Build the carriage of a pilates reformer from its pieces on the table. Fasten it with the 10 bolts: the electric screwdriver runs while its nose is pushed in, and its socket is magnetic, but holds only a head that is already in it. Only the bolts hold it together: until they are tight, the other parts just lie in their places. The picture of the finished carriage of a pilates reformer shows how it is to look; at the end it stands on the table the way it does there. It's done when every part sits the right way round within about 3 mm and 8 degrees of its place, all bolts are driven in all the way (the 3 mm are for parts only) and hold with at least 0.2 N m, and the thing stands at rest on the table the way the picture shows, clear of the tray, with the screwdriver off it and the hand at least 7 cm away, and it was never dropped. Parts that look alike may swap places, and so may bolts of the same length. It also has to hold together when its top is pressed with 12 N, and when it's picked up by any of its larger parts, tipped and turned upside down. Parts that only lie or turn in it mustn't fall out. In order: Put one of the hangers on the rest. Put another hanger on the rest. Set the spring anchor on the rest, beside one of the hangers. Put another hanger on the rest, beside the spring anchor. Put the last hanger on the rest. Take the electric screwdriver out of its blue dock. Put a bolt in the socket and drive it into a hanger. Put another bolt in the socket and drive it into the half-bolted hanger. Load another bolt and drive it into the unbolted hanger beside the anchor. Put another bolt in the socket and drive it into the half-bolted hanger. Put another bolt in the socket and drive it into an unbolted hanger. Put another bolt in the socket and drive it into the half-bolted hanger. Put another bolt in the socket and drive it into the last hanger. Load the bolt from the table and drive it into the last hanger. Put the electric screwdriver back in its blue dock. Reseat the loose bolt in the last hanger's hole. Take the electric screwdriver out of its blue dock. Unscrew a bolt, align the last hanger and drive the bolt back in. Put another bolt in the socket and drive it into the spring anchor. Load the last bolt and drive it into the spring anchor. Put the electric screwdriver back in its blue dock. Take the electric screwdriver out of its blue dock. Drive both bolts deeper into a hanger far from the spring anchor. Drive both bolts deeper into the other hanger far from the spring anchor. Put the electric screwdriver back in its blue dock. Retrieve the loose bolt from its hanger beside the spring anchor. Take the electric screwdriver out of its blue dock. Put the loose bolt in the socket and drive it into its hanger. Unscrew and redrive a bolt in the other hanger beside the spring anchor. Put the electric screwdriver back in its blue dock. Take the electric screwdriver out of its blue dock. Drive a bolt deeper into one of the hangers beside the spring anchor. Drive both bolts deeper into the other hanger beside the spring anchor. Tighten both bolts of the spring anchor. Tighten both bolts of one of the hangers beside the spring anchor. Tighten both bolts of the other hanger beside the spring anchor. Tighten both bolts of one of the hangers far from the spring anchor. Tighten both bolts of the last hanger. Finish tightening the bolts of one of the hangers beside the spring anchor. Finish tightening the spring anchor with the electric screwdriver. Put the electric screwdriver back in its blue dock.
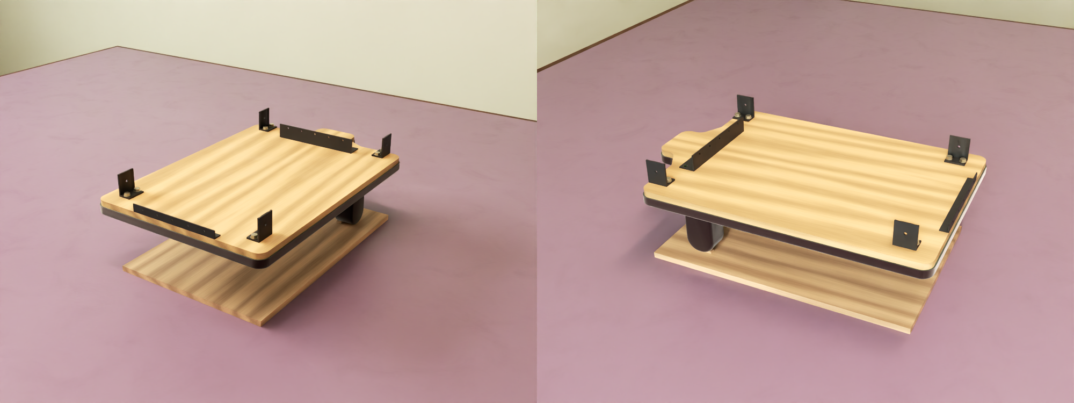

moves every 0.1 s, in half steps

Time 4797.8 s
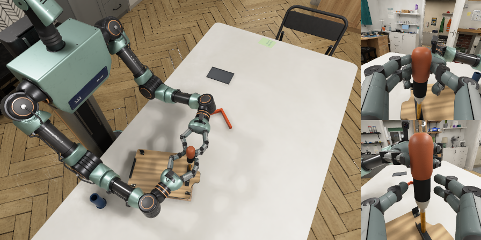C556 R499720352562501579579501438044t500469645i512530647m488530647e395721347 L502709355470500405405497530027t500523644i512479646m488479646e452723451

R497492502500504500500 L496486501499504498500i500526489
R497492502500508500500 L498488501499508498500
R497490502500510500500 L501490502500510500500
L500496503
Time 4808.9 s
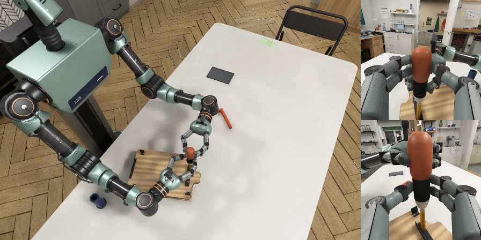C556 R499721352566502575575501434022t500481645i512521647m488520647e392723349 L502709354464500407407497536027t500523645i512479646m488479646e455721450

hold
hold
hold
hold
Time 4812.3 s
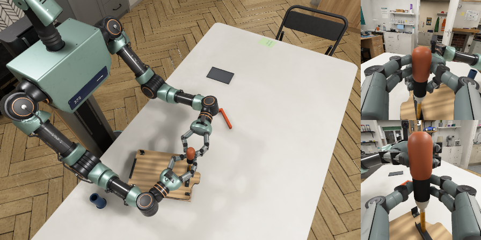C556 R499722351566502575575502434022t500481645i512521647m488520647e393723349 L502710354464500407407497536026t500523644i512479646m488479646e456721450

R497494502
hold
hold
hold
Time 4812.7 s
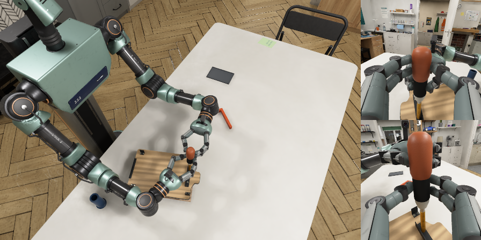C556 R499721351566502575575501434022t500481645i512521647m488520647e392723349 L502710354464500407407497536026t500523644i512479646m488479646e456721450

hold
hold
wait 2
Rt500525488i500476490m500475489 L498498501500498500500
R498498501500494500500t500510497i500491497m500490497 L497498502500492500500
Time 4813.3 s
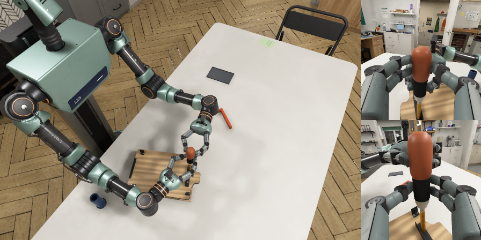C556 R499721352566502575575501434023t500481645i512521647m488520647e393723349 L502709354464500407407497536026t500523644i512479646m488479646e456721450

R498498501500488500500t500499500i500501500m500501500 L495496504500488500500
R498496501500490500500t500498500i500502500m500502500 L494496502500490500500
Rt500497500i500503500m500503500 Lm500525489
Rt500497500i500503500m500503500 L498494501
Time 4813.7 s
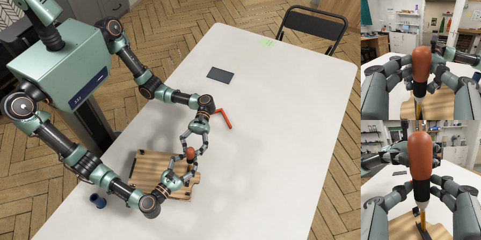C556 R499721351561502579579502439029t500478645i512524647m488523647e395721347 L502709355470500405405497530026t500522644i512479646m488479646e452723451

R498494501t500490500i500507499m500509499
Rt500492500m500507499 L498492501
R497494502i500504500
R497494502m500501500 L497490502
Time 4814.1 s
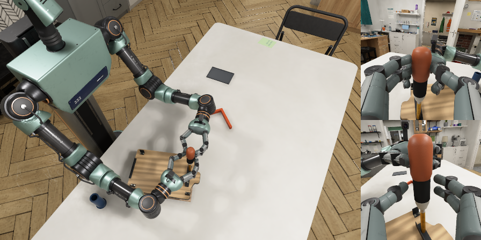C556 R499720351561502579579501438044t500469645i512530646m488530646e395721347 L502709354470500405405497530026t500522644i512479646m488479646e452723451

R497494502 L497488502499500498500
R497494502
R497494502 L498490501
R496492501500502500500 L500488503500502500500
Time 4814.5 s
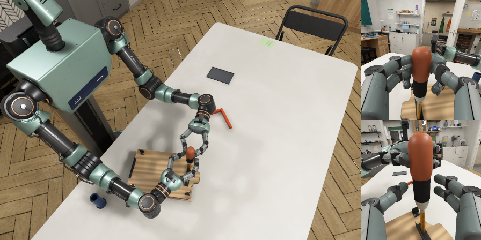C556 R499720351562502579579501438044t500469645i512530647m488530647e395721347 L502708354469500405405497531026t500522644i512479646m488479646e452723451

R496490501500506500500 L500488503500506500500
R497492502500508500500 L500488503499508498500
R498494504500508500500 L498492501499508498500
R498494504500506500500
